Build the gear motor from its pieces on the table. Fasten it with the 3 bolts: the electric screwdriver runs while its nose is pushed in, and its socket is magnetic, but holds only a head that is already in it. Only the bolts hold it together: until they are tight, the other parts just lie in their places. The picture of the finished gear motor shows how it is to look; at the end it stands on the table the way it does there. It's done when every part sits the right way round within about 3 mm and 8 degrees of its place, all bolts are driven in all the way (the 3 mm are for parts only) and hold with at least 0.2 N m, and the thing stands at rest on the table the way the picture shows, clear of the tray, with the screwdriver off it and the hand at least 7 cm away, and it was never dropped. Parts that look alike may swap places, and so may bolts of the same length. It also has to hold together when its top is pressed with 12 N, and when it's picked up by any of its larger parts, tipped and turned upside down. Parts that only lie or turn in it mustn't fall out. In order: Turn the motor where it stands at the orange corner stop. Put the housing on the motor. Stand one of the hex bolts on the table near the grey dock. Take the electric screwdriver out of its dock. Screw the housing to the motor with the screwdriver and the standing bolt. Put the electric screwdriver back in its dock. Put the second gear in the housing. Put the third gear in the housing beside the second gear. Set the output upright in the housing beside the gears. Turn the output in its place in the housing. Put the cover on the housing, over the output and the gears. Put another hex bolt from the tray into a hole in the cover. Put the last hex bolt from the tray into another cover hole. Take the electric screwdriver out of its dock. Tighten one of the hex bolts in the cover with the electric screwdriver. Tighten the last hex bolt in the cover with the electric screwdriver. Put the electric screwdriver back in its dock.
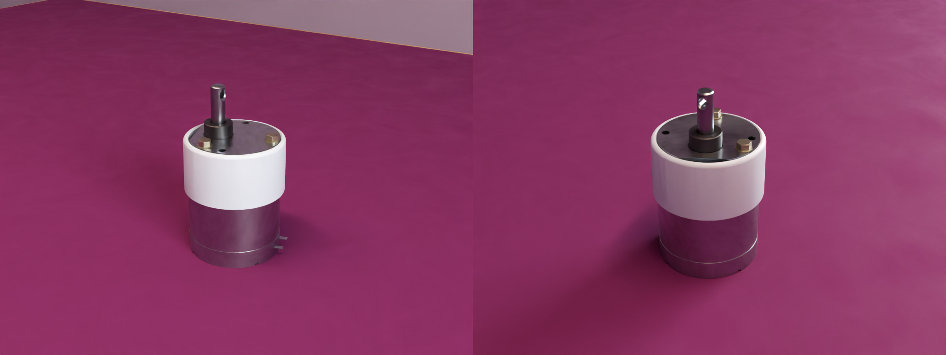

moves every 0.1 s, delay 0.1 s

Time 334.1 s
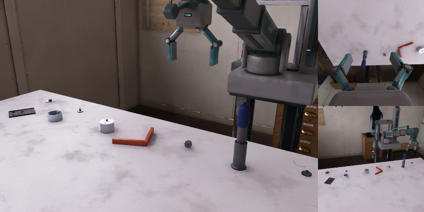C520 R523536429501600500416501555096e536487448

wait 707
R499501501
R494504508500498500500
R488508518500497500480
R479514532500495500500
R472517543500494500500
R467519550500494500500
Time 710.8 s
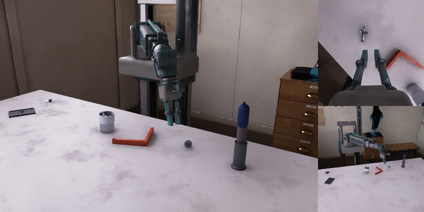C520 R520609509512595471407501463018e511554550

R524522491495519498500
R515521495496516498500
R508520497497510499500
R503515499
hold
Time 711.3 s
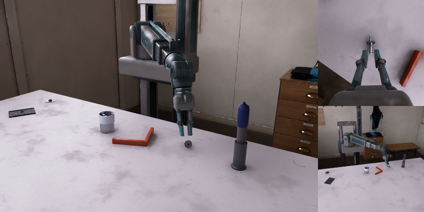C520 R528617507507593464401501485018e519561551

R500503500500501500500
hold
hold
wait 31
R500501499500499500500
R500503497
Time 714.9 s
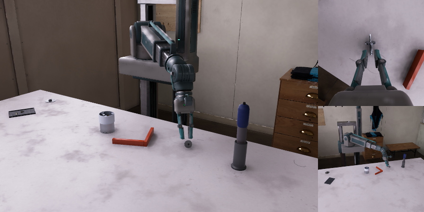C520 R528619507506593463401501487018e519563551

R500505497
R500506497
R500506497
R501506497
R501506497
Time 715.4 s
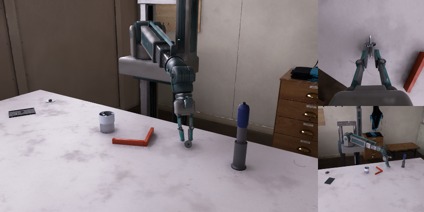C520 R528622505506593463401501486018e519565549

R501506498
hold
R500502499
hold
R500500500500500500482
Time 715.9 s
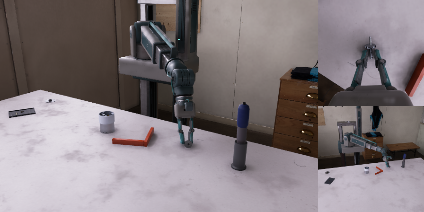C520 R528623505506593463401501486018e520566549

hold
hold
hold
hold
hold
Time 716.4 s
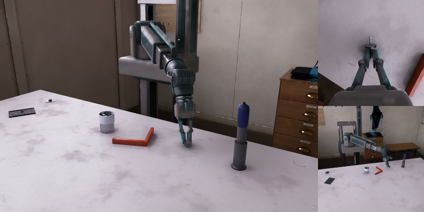C520 R528623505506593463401501486008e520566549

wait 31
R499494500
R499487500
R498481501501503497500
R497481502503507492500
R494482503504512488500
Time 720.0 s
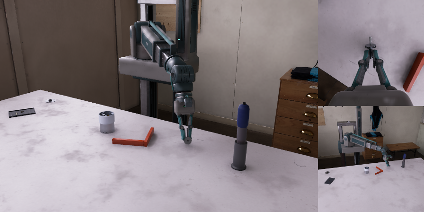C520 R528618505508593464401504489008e518562549

R490482505505514486500
R486482507506516485500
R482482509507516485500
R480483510507516485500
R478484511507516485500
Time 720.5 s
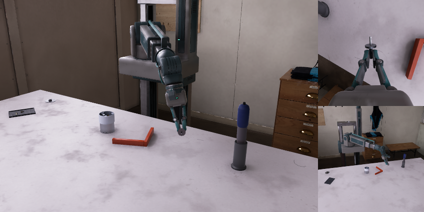C520 R522611508520593470404525513008e507555549

R477485511506516485500
R475485511507517485500
R474485512507517485500
R473486513507516485500
R472486513507516485500
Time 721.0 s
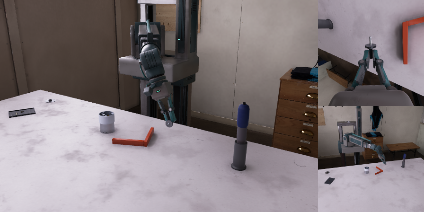C520 R513605512533590472417541537008e495552552

R471486513507516485500
R471487513507516484500
R471488513507516484500
R471489513507516484500
R470490514507515485500
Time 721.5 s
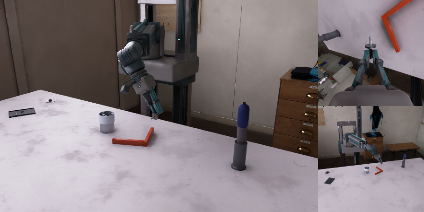C520 R499599518548583472442554561008e475550558

R470490514507515485500
R471491514507515484500
R471491514507515484500
R471491514507515483500
R470491513507514483500
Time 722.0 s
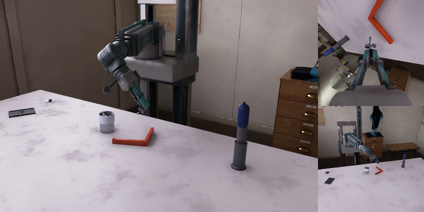C520 R486594524560573468471557577008e460551566

R470491513507514483500
R471492512507514483500
R471493512506514483500
R471494513506513482500
R470495514506513482500
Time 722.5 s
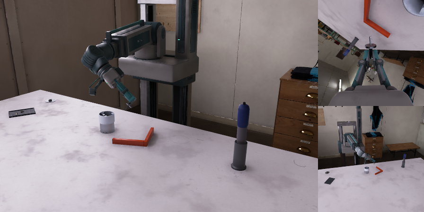C520 R474591530570560461502552585008e445554573

R470495514506512481500
R470495513506512481500
R471496512506511481500
R472497512505511481500
R473498512505510480500
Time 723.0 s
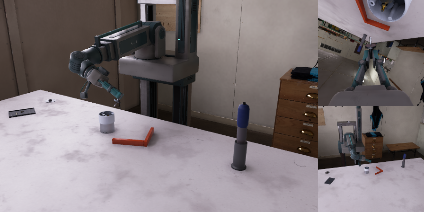C520 R461589535577543453531540586008e431560581

R474500511505510479500
R476502510505508479500
R479505508505507479500
R484508507505506480500
R489510505505504480500
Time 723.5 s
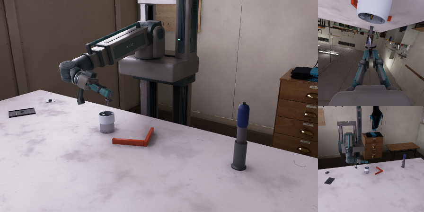C520 R451590539581522445551520584008e421571588

R493513503504502485500
R496516502502501490500
R498513501
R500508501
hold
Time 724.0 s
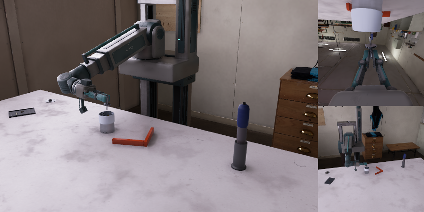C520 R449595540582511444555510583008e418580588

hold
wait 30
R500502499501500500500
R500505499
R500507499501500499500
R500508499
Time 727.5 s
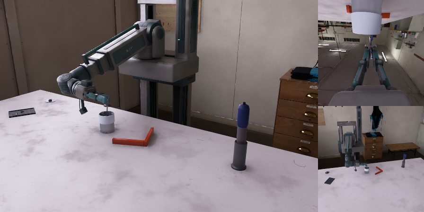C520 R449596540582512444555509583008e418581588

R500507499501500499500
R500507500
R500507500
R500508501
R500508501
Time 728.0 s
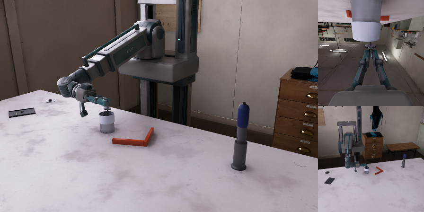C520 R449599540582512444555508583008e418584588

R500508501
R500507500
R500507500
R500506500
hold
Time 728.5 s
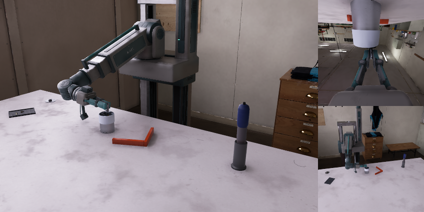C520 R449602540582512444555508583008e418586588

hold
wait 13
R499499500
hold
hold
hold
